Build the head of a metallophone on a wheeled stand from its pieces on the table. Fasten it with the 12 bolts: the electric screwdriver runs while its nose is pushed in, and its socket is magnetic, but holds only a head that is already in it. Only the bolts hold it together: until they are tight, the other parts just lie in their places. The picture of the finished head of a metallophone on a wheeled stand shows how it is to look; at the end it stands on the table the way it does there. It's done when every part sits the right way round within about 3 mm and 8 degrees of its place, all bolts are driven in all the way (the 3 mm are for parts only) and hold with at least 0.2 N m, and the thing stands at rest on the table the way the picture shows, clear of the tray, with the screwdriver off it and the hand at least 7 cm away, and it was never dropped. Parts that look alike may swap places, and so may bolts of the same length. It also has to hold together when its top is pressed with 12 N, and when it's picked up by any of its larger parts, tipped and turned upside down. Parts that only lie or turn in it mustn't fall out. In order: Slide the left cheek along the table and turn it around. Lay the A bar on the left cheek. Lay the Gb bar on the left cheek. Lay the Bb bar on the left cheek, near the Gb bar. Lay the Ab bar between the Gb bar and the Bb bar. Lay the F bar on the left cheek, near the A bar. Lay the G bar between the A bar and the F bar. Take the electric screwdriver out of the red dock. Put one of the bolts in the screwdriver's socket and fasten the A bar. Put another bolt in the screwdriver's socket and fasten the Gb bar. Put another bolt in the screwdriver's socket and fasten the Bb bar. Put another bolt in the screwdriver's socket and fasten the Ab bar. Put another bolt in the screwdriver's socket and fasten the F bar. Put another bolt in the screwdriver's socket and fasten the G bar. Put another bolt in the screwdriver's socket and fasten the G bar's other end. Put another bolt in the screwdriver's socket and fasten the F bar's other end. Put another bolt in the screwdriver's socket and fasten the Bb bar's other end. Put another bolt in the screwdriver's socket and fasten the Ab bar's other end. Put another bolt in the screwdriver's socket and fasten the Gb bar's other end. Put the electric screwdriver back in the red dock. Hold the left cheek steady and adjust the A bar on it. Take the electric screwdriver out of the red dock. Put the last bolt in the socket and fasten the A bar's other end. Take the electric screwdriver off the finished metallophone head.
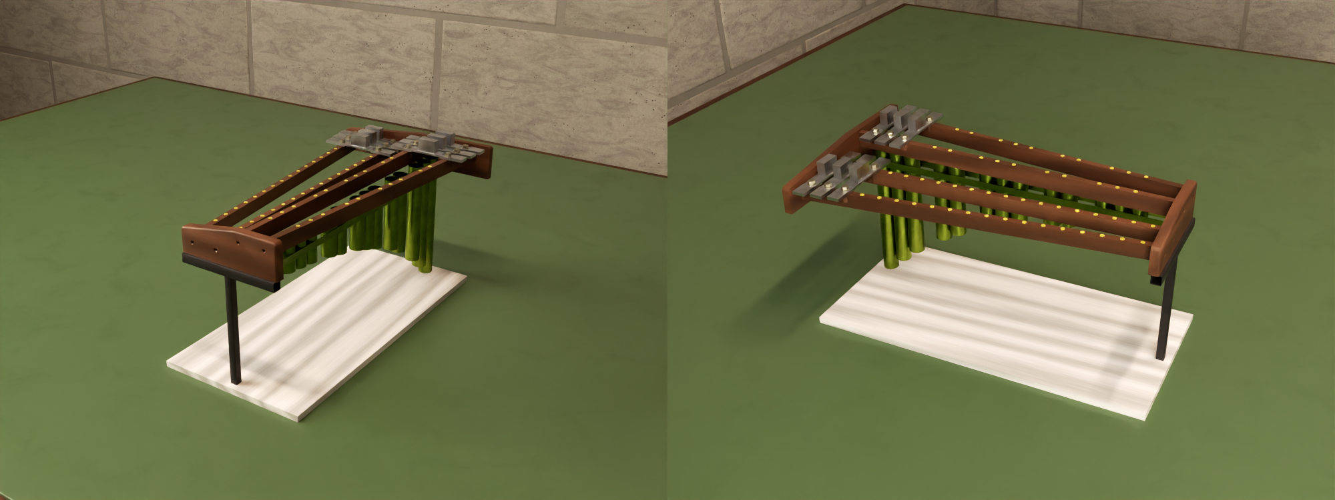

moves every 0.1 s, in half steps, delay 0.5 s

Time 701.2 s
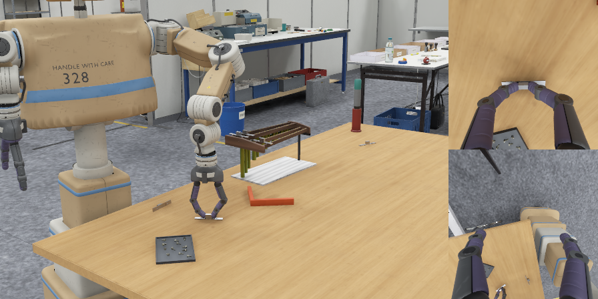C516 R374604584494600508442490581126t500426646i500574647e330509580 L490652633501600500598499482012t500515646i500486646e505548674

L500496503
hold
hold
hold
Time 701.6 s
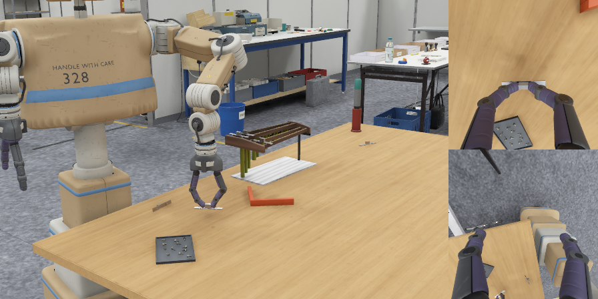C516 R374604584494600508442490581126t500426646i500574647e330509580 L490644633501600500598499482012t500515646i500486646e507543675

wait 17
L500496503
L500478503
L499454504
L499432504
L500420503
L499412504
L499408504
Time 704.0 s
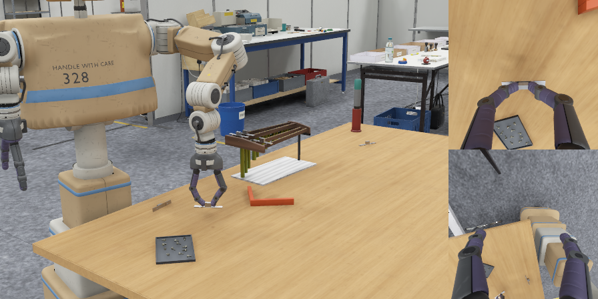C516 R374604584494600508442490581126t500426646i500574647e330509580 L490642633501600500598499482012t500515646i500486646e507542675

L500414503e498438506
L499420502e489432504
L499434502
L500446503
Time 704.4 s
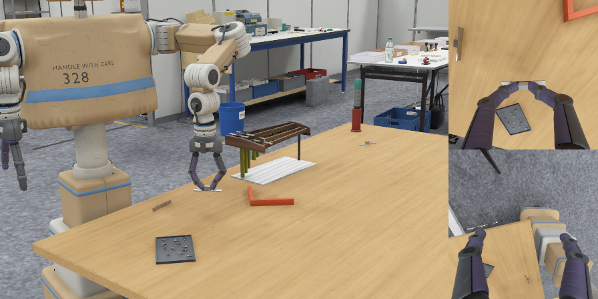C516 R374604584494600508442490581126t500426646i500574647e330509580 L490627634501600499598499482012t500515646i500486646e510533678

L500466503
hold
L500498503
hold
